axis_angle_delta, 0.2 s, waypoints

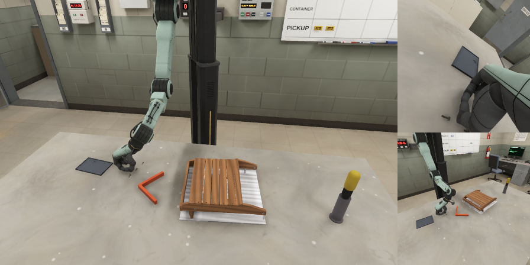R 440 426 -1, 0 -1 -100, 72 -70 0, 0, tips 22 47 128, 25 63 131, 8 53 78, -13 50 69. Base. Camera 409 1394 768, -28 -80 -53, -94 34 -1

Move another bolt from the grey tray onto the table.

thumb: 0.0 -0.3 0.0; index: 0.0 0.4 0.0; middle: 0.0 0.0 0.3; ring: 0.0 0.0 0.2
